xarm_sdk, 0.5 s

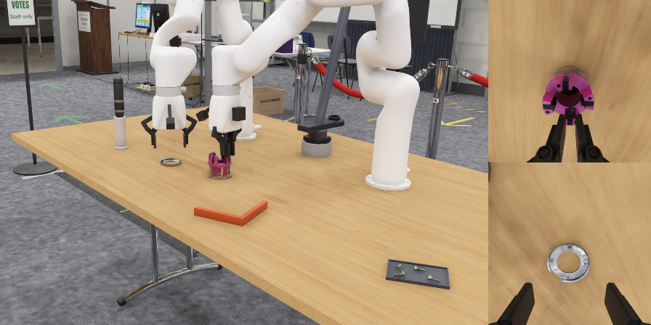R 443 -208 64, -1 0 -100, 86 -51 -1, 84. L 396 17 92, 1 6 -100, -98 -19 -2, 15. Camera 1348 1200 510, -62 -73 -29, -76 65 2
right.set_servo_cartesian([442.5, -208.2, 63.7, -179.6, 0.1, 59.4])
right.set_gripper_position(806)
left.set_servo_cartesian([396.1, 17.4, 91.8, -178.6, 3.4, -78.9])
left.set_gripper_position(145)

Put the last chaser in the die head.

right.set_servo_cartesian([446.4, -200.6, 42.7, -179.6, 0.1, 59.4])
right.set_gripper_position(786)
left.set_servo_cartesian([396.8, 17.0, 108.0, -178.6, 3.4, -78.9])
left.set_gripper_position(200)
